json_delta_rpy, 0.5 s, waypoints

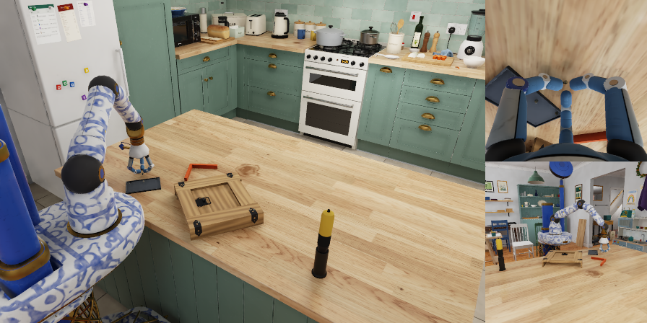R 497 326 14, 0 0 -100, 97 -24 0, 13, tips 0 -14 133, 13 7 133, -13 8 133. Base. Camera -385 -884 868, 71 51 -49, 58 -81 0

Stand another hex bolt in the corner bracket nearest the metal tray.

{"arm": {"position": {"x": -0.6, "y": -0.9, "z": -10.0}, "rotation": {"roll": 0.0, "pitch": 0.0, "yaw": -3.0}, "grip": 0.10, "thumb": {"thumb_x": 0.0, "thumb_y": -0.2, "thumb_z": 0.5}, "index": {"index_x": 0.1, "index_y": 0.1, "index_z": -0.1}, "middle": {"middle_x": 0.2, "middle_y": -0.4, "middle_z": 0.1}}}
